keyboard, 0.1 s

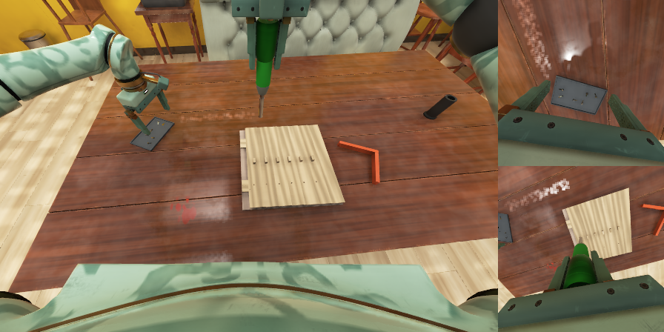R 31 176 338, 0 100 -1, 100 0 0, 37. L -314 406 422, -1 100 0, -30 0 -95, 110. Base. Head 0 60. Camera 500, 0 87 50, 100 0 0

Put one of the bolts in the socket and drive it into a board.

R> x17 B -2 19 -0.9
